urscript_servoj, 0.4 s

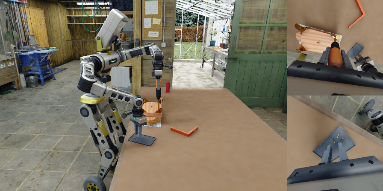R joints 78 58 -102 91 -97 67 -22, 444 -329 44, 0 0 -100, -84 55 0, 22. L joints 106 0 -102 68 -72 81 82, 486 -62 262, 6 -6 -100, 29 -95 8, 34. Torso joints 413. Base. Camera 850 -1301 646, -34 88 -32, 93 36 0
servoj([1.3533, 1.0201, -1.7851, 1.5931, -1.6996, 1.1752, -0.3828]) # right
rq_move(205) # right
servoj([1.8485, 0.0059, -1.7732, 1.1872, -1.2632, 1.4137, 1.4379]) # left
rq_move(177) # left
set_torso([0.413])
set_base([0.000, 0.000, 0.0000])

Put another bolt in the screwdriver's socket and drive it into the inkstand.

servoj([1.3440, 1.0150, -1.7862, 1.5804, -1.6997, 1.1665, -0.3892]) # right
servoj([1.8317, -0.0021, -1.7832, 1.1760, -1.2693, 1.4045, 1.4320]) # left
rq_move(200) # left
set_base([0.000, 0.000, 0.0002])
